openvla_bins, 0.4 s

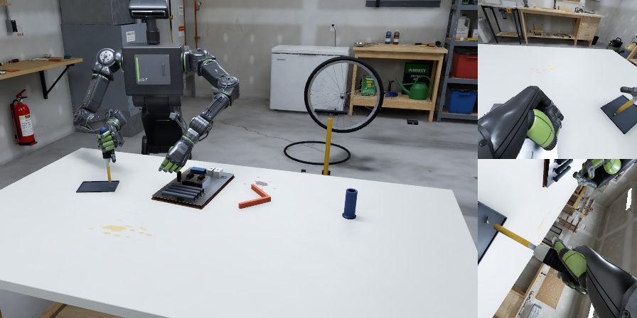R -548 -30 1586, -62 50 -60, 77 27 -57, 0, tips 65 96 78, 21 30 70, 5 29 60, -11 28 55, -27 37 70. L -297 38 1614, -62 66 42, 11 -45 89, 0, tips 21 -44 80, 17 -47 124, 6 -44 74, -10 -40 66, -22 -38 60. Base. Camera 1476, 0 -93 -36

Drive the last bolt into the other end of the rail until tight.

128 136 132 128 128 128 1 128 128 128 128 128 128 128 128 128 128 128 128 128 128 128 128 128 128 128 128 128 0 128 128 128 128 128 128 128 128 128 128 128 128 128 128 128 128 128 128
